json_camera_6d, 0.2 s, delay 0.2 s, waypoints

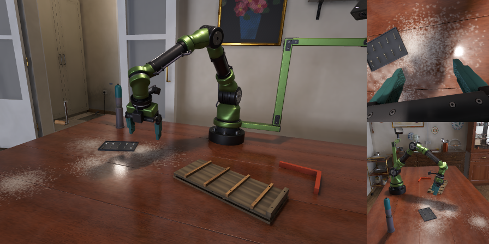R -139 37 809, -2 79 62, 96 19 -21, 94. Camera 371, 3 -96 -27
{"arm": {"position": [-0.139, 0.037, 0.809], "rotation": [0.285, -0.587, 0.758, 0.958, 0.191, -0.212], "gripper": 0.094}}

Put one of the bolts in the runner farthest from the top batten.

{"arm": {"position": [-0.182, 0.033, 0.828], "rotation": [0.193, -0.661, 0.725, 0.981, 0.144, -0.130], "gripper": 0.094}}
